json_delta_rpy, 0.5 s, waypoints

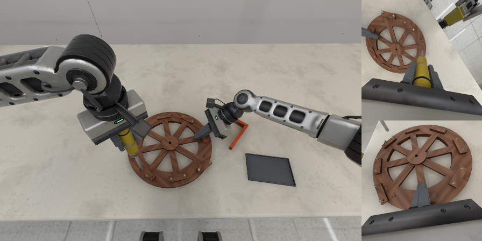R 433 -65 26, -15 66 -73, 97 23 1, 0. L 308 126 205, 0 0 -100, -60 80 0, 30. Base. Head 0 53. Camera 113 0 546, 60 0 -80, 0 -100 0

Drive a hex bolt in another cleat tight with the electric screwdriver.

{"right": {"position": {"x": -2.9, "y": -0.8, "z": -10.9}, "rotation": {"roll": -0.9, "pitch": 0.4, "yaw": 0.1}}, "left": {"position": {"x": -4.0, "y": -14.9, "z": 1.6}, "rotation": {"roll": 0.0, "pitch": 0.1, "yaw": 0.0}, "grip": 0.18}, "base": {"forward": -0.1, "left": 0.0, "turn_left": 0.0}, "head": {"pan": -0.1, "tilt": 0.0}}
